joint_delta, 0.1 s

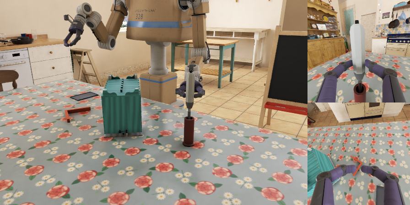R joints 31 -2 -18 112 30 -101 82, 525 -171 337, 64 20 -75, 8 -98 -19, 9, tips 0 -13 130, 0 13 130. L joints -2 7 18 82 11 5 98, 487 540 201, 87 49 -2, 49 -87 0, 23, tips 0 21 145, 0 -19 146. Torso joints 606. Base. Camera 1268 1015 494, -72 -61 -33, -64 77 -1

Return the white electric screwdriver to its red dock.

R500500500501500500500501t500500500i500499500 L514498501437499549504485t500473487i500538479
